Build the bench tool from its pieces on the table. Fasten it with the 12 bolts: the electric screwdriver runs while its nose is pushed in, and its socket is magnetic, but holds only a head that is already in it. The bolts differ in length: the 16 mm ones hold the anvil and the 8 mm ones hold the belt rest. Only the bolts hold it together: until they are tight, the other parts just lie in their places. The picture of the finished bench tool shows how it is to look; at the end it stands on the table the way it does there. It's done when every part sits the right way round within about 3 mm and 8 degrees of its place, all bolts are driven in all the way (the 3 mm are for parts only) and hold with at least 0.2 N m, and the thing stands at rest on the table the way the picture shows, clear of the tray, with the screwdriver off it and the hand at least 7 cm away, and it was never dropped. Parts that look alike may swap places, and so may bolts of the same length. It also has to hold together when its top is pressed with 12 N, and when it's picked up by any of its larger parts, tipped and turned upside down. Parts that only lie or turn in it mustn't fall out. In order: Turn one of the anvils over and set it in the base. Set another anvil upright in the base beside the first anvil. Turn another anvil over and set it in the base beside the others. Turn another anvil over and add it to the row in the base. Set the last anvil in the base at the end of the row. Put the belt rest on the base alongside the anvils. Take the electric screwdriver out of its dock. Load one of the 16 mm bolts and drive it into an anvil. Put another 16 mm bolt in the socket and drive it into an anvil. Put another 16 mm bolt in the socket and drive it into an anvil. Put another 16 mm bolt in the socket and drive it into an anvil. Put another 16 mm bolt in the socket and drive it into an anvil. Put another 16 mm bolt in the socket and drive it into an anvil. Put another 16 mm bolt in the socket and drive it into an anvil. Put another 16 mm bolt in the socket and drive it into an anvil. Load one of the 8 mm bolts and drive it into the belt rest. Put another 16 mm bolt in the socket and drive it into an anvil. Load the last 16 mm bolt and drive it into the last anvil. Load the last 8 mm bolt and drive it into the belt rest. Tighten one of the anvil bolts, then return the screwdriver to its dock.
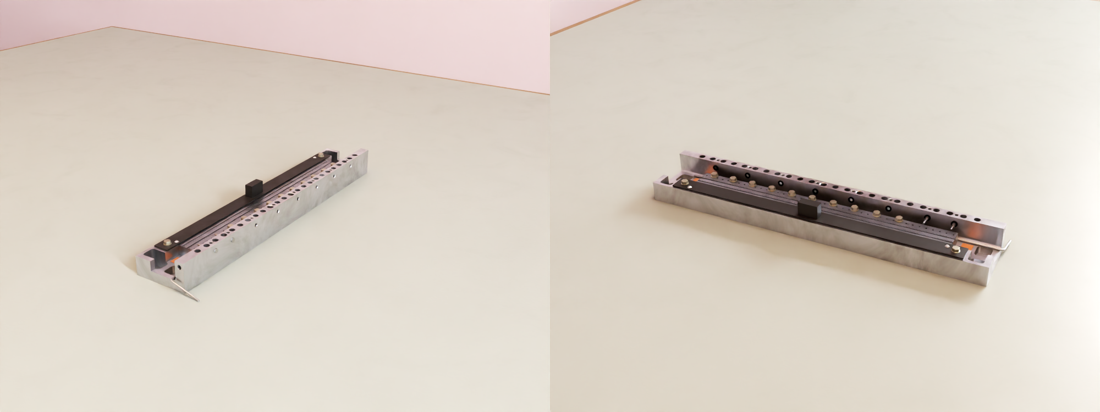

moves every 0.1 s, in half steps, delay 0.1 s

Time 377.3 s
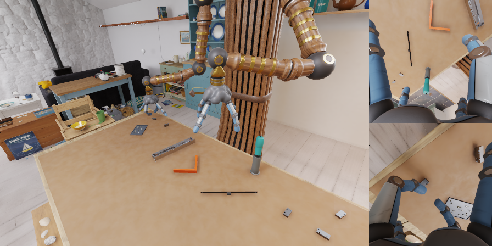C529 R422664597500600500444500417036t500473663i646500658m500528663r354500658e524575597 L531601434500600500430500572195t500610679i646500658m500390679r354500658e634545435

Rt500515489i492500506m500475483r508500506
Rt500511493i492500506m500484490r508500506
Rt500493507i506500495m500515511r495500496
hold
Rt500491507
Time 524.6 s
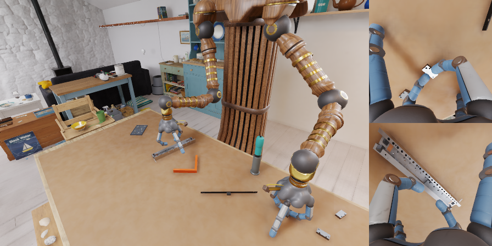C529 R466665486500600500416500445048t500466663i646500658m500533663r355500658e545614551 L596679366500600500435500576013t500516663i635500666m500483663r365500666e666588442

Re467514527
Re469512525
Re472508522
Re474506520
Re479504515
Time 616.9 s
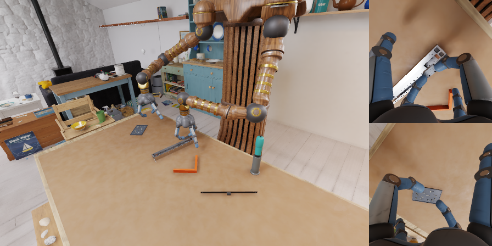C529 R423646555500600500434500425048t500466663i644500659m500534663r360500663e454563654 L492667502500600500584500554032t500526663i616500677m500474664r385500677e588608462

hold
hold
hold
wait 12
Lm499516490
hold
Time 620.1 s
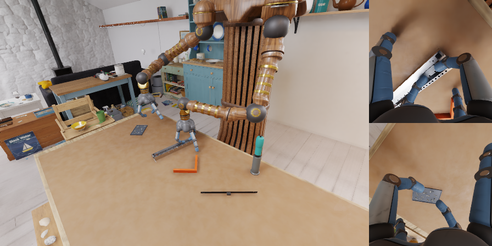C529 R423646555500600500434500425048t500466663i644500659m500534663r360500663e454563654 L492676503500600500584500554032t500526663i616500677m499474663r385500677e589610465

Lm500515490
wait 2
Lt500493495m500512493
Lt500497499m500504498
Lt500501500m500499500
Lm500498500
Lt500502499m501497500
Lt500503500m500496501
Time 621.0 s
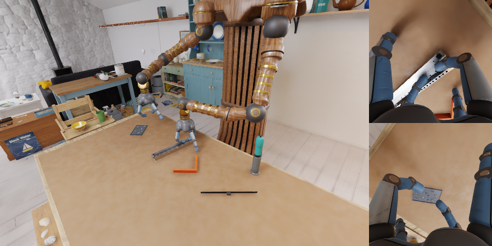C529 R423646555500600500434500425048t500466663i644500659m500534663r360500663e454563654 L491676503500600500584500555034t500527663i616500677m499474663r385500677e589610465

Lt500506500i505500497m500492500r494500497
Li517500491m500492500r484500491
Li523500486m501493500r483500491
Lm501498500r484500490
Li513500490m501500500r487500491
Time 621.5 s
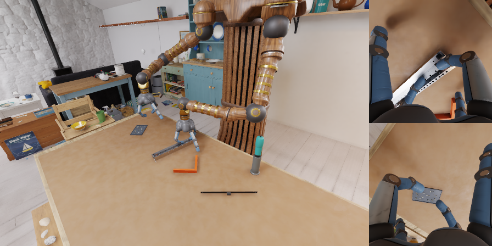C529 R423646555500600500434500425048t500466663i644500659m500534663r360500663e454563654 L492676503500600500584500555048t500533663i631500669m499466663r372500670e589610465

Li509500493m500501500r488500491
L502498500i506500495m500501500r491500493
L502488500m500501500
L502476500i501500499
L502464500r499500499e487488488
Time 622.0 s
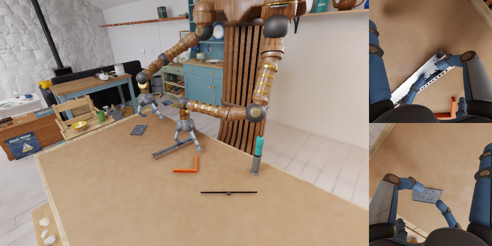C529 R423646555500600500434500425048t500466663i644500659m500534663r360500663e454563654 L491674503500600500584500555048t500534663i645500658m500466663r355500659e589610465

L502456500r499500499
L502458500
L504468499
L504484499
hold
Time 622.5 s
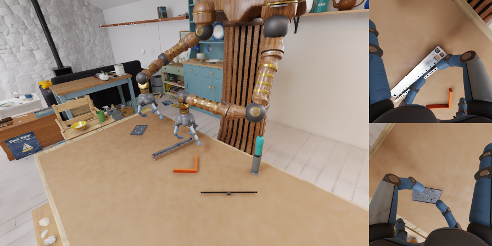C529 R423646555500600500434500425048t500466663i644500659m500534663r360500663e454563654 L492665503500600500584500555047t500534663i645500658m500466663r354500658e587608463

hold
hold
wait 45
L507492492
L513482477
L521482457500504500500t500499500
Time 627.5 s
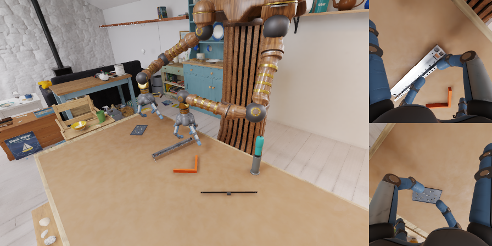C529 R423646555500600500434500425048t500466663i644500659m500534663r360500663e454563654 L492664501500600500584500555047t500534663i645500658m500466663r354500658e588608462

L529490437500510500500e531492465
L534496421500512500500m500501499
L538496410500514498500t500497499i497500502m500506497r503500503
L540498408500516498500t500494497i493500506m500510495r507500506e545482454
L540500408500516500500t500491494i492500506m500515491r507500506
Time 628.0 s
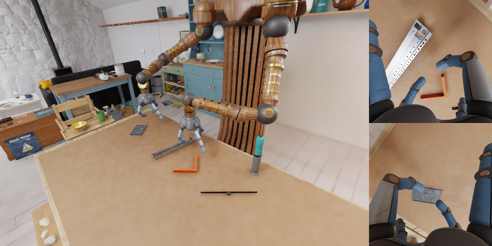C529 R423646555500600500434500425048t500466663i644500659m500534663r360500663e454563654 L500662482500600500589501545042t500531662i643500660m500470661r355500659e599606454

L542502407500514498500t500492495i492500506m500512494r508500506
L542504407500514498500t500504503i506500495m500493505r494500495
L541502405500516500500t500506505m500489508e544472456
L544502409500516500500r493500494
L544500409500514498500t500501501m500497502
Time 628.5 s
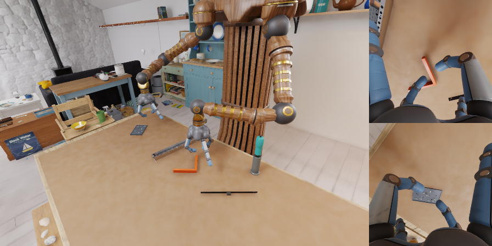C529 R423646555500600500434500425048t500466663i644500659m500534663r360500663e454563654 L511662456499600500595501531038t500529662i644500659m500472662r355500659e614601442

L544498411500514498500
L545498413500514500500t500499500m500501500e542468465
L545502413500516500500t500496498i497500503m500505497r503500503
L543502411500516500500t500493497i493500506m500509495r507500506
L542502409500514500500t500491495i492500506m500514492r507500506
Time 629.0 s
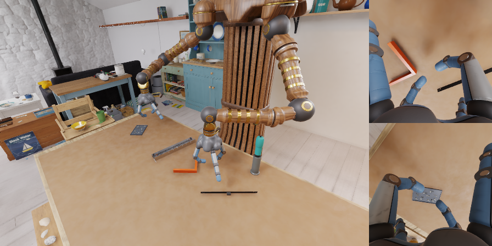C529 R423646555500600500434500425048t500466663i644500659m500534663r360500663e454563654 L523663432500600500599500517034t500527661i644500659m500473661r355500659e627593433

L542500409500514500500i492500506r508500506
L542498407500514500500t500504503i507500494m500494505r494500495e527464472
L539498412500514500500t500506505m500491507
L537498416498514500500
L532498430498512500500
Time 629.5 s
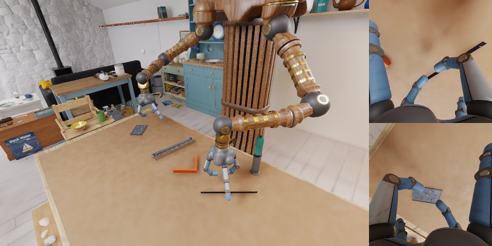C529 R423646555500600500434500425048t500466663i644500659m500534663r360500663e454563654 L534663407500600500600500503030t500526662i645500659m500476661r355500659e636584427

L525498444500508500500
L521498457500506500500
L516498468498506500500t500499500
L512500481
hold
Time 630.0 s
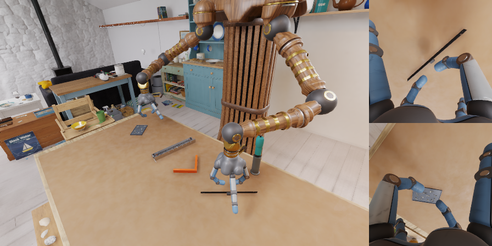C529 R423646555500600500434500425048t500466663i644500659m500534663r360500663e454563654 L539663394500600500600500495032t500526663i646500658m500474662r354500658e639580424

hold
L500498502500500500500
hold
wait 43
L502504500t500501500
L503520495e493500497
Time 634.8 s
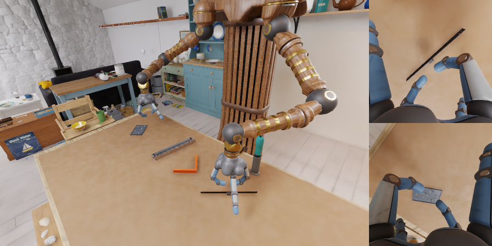C529 R423646555500600500434500425048t500466663i644500659m500534663r360500663e454563654 L540663394500600500600500495031t500525663i646500658m500474662r354500658e640580423

L505536493t500502500m500498500
L504542489500502500500m500498501
L502540489
L503532495
L502526502
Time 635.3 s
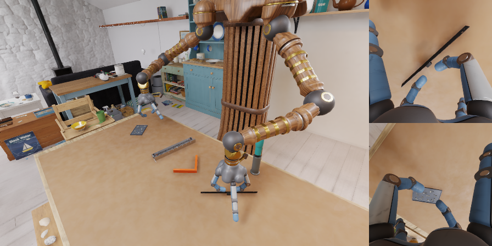C529 R423646555500600500434500425048t500466663i644500659m500534663r360500663e454563654 L540671392500600500600500494035t500527663i646500657m500473663r354500658e637581424

L503522503
L501516504
L501510504
L501506506
L502502508
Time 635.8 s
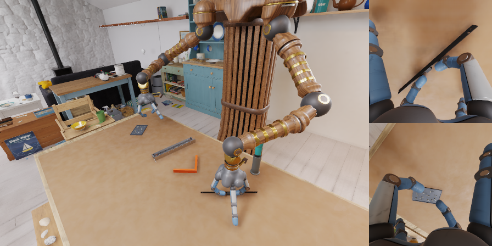C529 R423646555500600500434500425048t500466663i644500659m500534663r360500663e454563654 L540678392500600500600500494035t500527663i646500657m500473663r354500658e636584426

L502498510
L502498510
L502498512
L502496512
L504492511
